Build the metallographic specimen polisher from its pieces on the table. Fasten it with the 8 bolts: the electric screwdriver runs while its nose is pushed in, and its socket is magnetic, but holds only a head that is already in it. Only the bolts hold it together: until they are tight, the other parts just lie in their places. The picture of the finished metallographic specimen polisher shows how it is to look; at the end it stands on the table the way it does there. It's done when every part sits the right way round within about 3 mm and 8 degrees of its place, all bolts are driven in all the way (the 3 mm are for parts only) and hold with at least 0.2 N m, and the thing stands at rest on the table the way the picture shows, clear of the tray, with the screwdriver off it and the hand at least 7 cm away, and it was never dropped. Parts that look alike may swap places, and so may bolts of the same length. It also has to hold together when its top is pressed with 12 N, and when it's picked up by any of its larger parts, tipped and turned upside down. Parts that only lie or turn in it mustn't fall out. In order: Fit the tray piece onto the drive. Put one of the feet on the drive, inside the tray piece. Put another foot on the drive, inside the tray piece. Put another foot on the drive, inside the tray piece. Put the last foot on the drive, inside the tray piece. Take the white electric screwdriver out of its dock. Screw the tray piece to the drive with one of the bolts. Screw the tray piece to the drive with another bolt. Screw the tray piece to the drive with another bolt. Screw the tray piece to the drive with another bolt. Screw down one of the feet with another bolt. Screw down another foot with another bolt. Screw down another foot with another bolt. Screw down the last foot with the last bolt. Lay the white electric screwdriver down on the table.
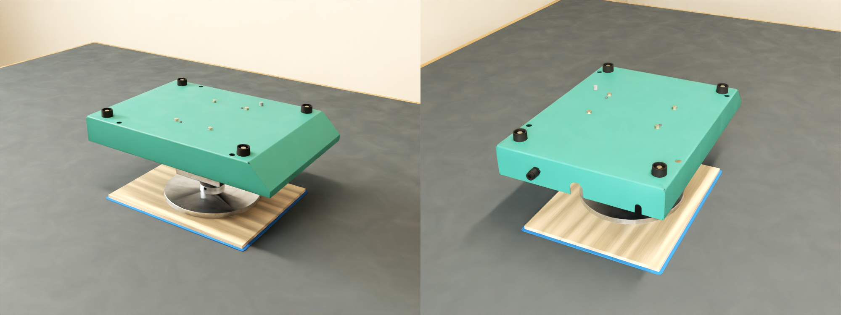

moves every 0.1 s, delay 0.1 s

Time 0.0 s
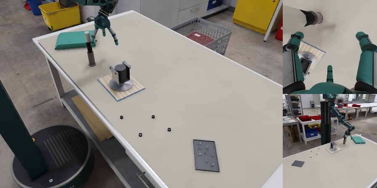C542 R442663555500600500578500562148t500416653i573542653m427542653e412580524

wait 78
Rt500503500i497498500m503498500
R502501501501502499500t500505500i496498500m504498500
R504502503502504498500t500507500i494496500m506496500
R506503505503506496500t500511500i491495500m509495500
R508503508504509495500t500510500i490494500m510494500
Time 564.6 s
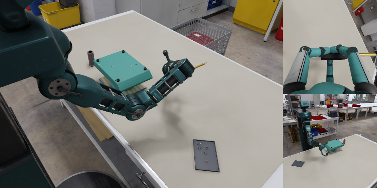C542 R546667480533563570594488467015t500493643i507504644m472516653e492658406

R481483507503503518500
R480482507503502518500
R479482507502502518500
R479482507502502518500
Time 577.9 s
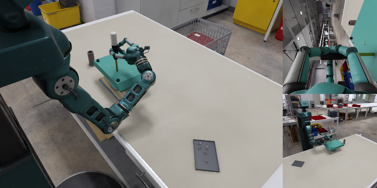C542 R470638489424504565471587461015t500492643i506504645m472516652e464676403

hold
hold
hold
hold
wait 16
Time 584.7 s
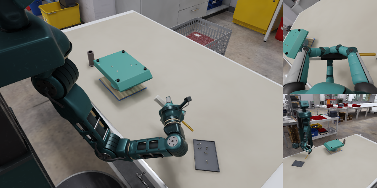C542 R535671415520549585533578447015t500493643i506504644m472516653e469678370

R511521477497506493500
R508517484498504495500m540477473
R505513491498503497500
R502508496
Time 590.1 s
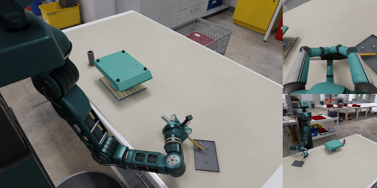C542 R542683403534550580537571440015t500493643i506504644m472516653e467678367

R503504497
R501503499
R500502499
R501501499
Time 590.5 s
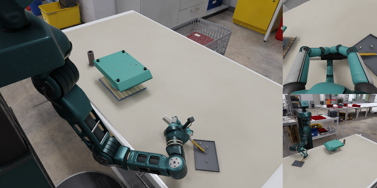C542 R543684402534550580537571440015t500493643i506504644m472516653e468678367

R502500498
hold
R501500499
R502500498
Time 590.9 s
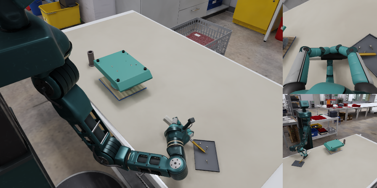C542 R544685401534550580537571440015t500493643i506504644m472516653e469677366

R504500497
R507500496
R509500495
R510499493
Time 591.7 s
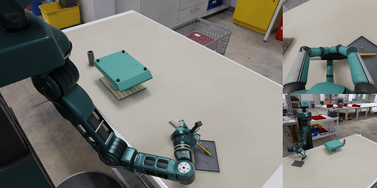C542 R550685397534550580537571440015t500493643i506504644m472516653e475674364

R503500498m539477475
R502499499t500504497
R501499499t500504498i487492490m538478476
R501499499
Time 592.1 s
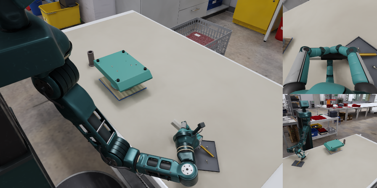C542 R552685396534550580537571440015t500493643i506504644m472516653e477673363

R501499499
R501498499
R501498499
hold
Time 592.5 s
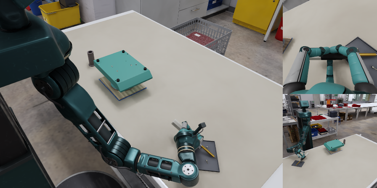C542 R553685396534550580537571440015t500492643i506504644m472516653e478672362

hold
hold
R499498500t500503498i487493490
R498496501
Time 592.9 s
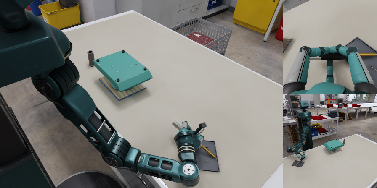C542 R553685396534550580537571440015t500492643i506504644m472516653e478672362

R495494504
R491493507t500504498
R492494506t500505497i485492488m540477474
R496496503t500506497m541477473
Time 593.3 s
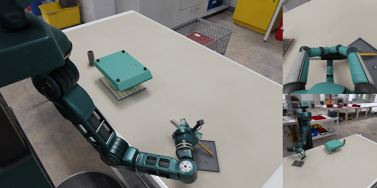C542 R551683398534550579537571440015t500492643i506504644m472516653e476674363

Ri485491488
hold
hold
Rt500505497m540477474
hold
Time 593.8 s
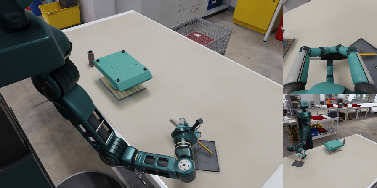C542 R550682398534550580537571440015t500493643i506504644m472516653e475674364

Ri486492489
Rt500504498
hold
Rt500505498
hold
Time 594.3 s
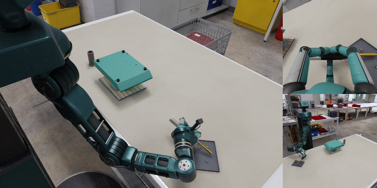C542 R550682398534550580537571440015t500493643i506504644m472516653e475674364

hold
Rt500504497m539477475
Rt500504498
Ri487492490m538478476
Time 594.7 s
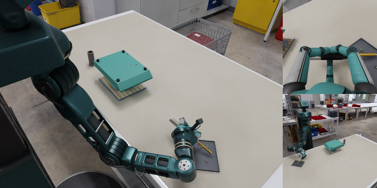C542 R550682398534550580537571440015t500493643i506504644m472516653e475674364

Rt500504498i486492489m539477475
hold
hold
Ri487492490m539478476
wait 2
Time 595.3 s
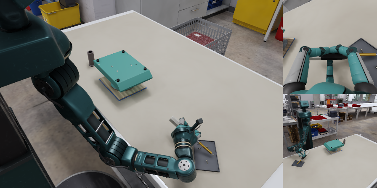C542 R550682398534550580537571440015t500492643i506504644m472516653e475674364

hold
hold
hold
Rm538478476
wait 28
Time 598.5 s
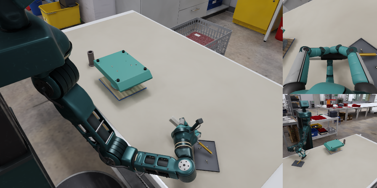C542 R550682398534550580537571440015t500492643i506504644m472516653e475674364

hold
R499497500
R499494501
R497490503500500501500
R495485507500500502500
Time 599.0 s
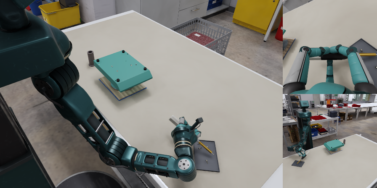C542 R550681399534550580536571440015t500492643i506504644m472516653e475674364

R493481514501499504500
R490478521502499505500
R486477529502498507500
R483476534502498509500
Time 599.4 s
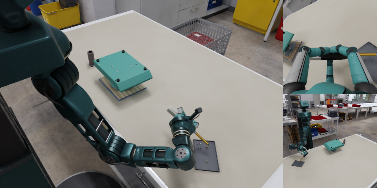C542 R546673406530551581532574441015t500492643i506504644m472516653e474675366

R480475538503498511500
R479476539504497511500
R478476540504497511500
R479476540504497511500
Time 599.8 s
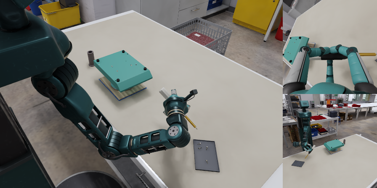C542 R537662423519552584522581445015t500492643i506504644m472516653e472676372

R478477540504497511500
R477477540505497510500
R477476540505498510500
R477475540505498511500
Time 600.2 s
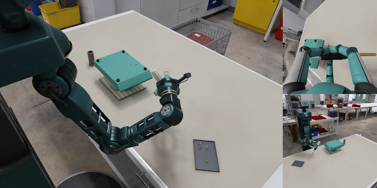C542 R527652441507549587511586451015t500492643i506504644m472516653e471677378

R477476539505497511500
R477477538505497511500
R477478538506497511500
R476478539506497510500
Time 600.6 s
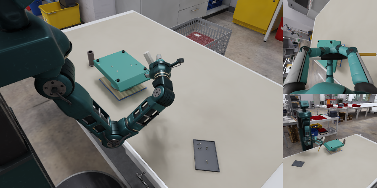C542 R517642458495543590497590457015t500492643i506504644m472516653e471677385

R476478539506497510500
R476479539507497511500
R476481540507496511500
R476483540507496511500
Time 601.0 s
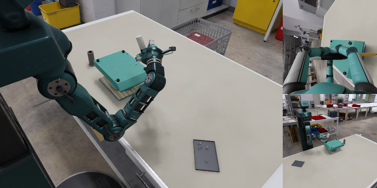C542 R506633476484532593485592465015t500492643i506504644m472516653e470676393

R475486541507497511500
R474488541508497511500
R473491541508497511500
R473494539507497511500
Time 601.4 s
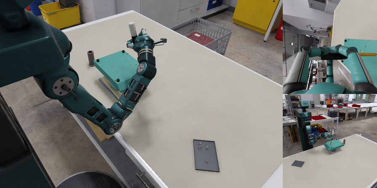C542 R494626494474519595471592474015t500492643i506504644m472516653e467675401

R476498535506497510500
R480501530505498509500
R484505523504499507500
R488509517502500505500
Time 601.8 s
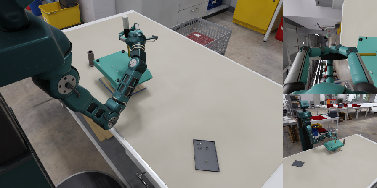C542 R484626508469507595459589480015t500492643i506504644m472516653e461675407

R493512509501500503500
R498511503
R500509500
R500505499
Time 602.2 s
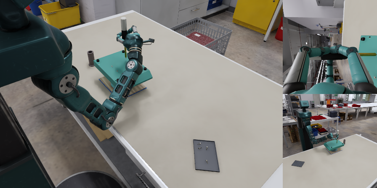C542 R481630512468504595455588481015t500492643i506504644m472516653e458676408

hold
R500500500
R500500500
hold
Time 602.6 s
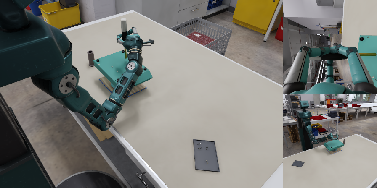C542 R481632512468504595455588481015t500492643i506504644m472516653e458676407

hold
hold
hold
hold
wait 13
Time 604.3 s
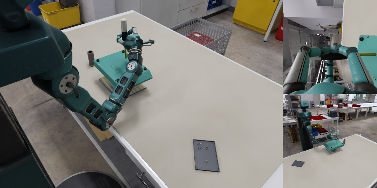C542 R481632512468504595455588481015t500492643i506504644m472516653e458676407

hold
R499500500
R499501500
R499502500
R500502500
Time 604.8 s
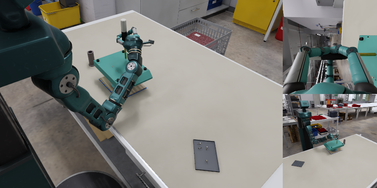C542 R481632512468504595456588481015t500492643i506504644m472516653e458677407

R500502500
R500502500
hold
R500500499
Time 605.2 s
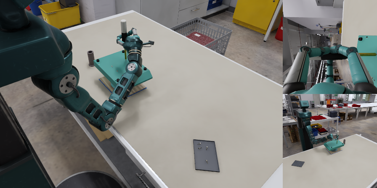C542 R481633512468504595456588481015t500492643i506504644m472516653e457677407

R500501499
R500502500
R500502500
R500502500
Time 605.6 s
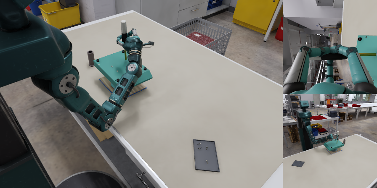C542 R481634512468504595455588481015t500492643i506504644m472516653e457677406

R501502500
R501502500
hold
R500501499
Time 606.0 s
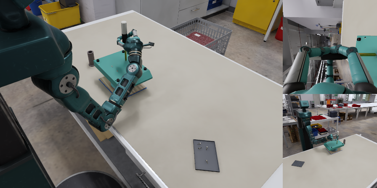C542 R481635512468504595455588481015t500492643i506504644m472516653e457677406

hold
hold
hold
hold
hold
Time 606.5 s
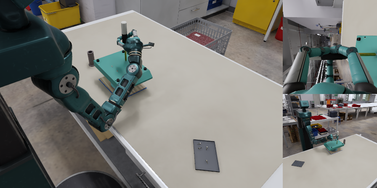C542 R481635512468504595455588481015t500492643i506504644m472516653e457677406

hold
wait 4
R500501500
R500502500
R500504500
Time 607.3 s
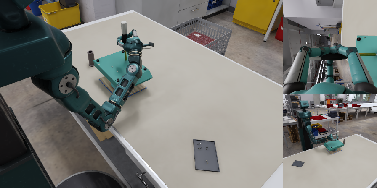C542 R481635512468504595455588481015t500492643i506504644m472516653e457677406

R500505500
R500505501
R500505501
R500505501
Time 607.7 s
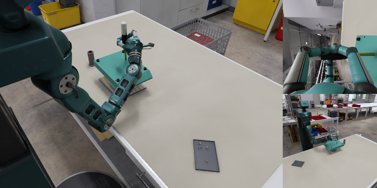C542 R481636512468503595455588482015t500492643i506504644m472516653e457677406

hold
hold
hold
hold
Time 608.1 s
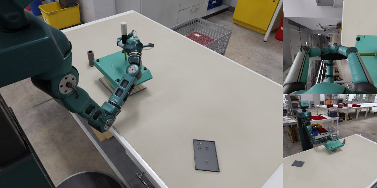C542 R481636512468503595455588482015t500492643i506504644m472516653e457677406

R501505501
hold
hold
hold
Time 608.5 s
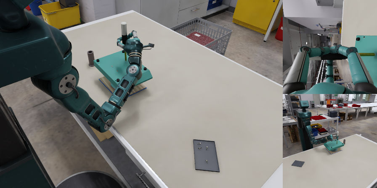C542 R481636512468503595455588482015t500492643i506504644m472516653e457677406

R500505501
hold
hold
hold
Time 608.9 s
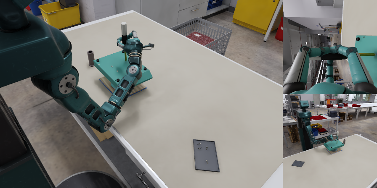C542 R481636512468503595455588482015t500492643i506504644m472516653e457677405

hold
hold
hold
hold
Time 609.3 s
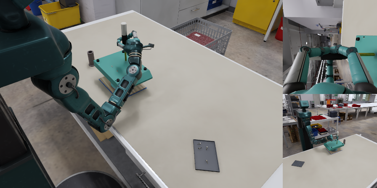C542 R481637512468503595455588482015t500492643i506504644m472516653e457677405

R500505500
hold
hold
hold
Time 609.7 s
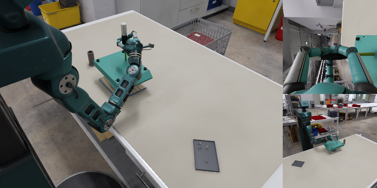C542 R481637512468503595455588482015t500492643i506504644m472516653e456677405

hold
R501505501
hold
hold
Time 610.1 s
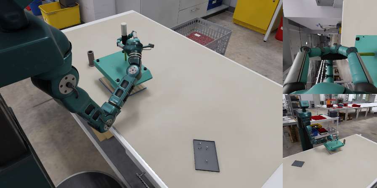C542 R481637512468503595455588482015t500492643i506504644m472516653e457677405

hold
hold
R500505502
hold
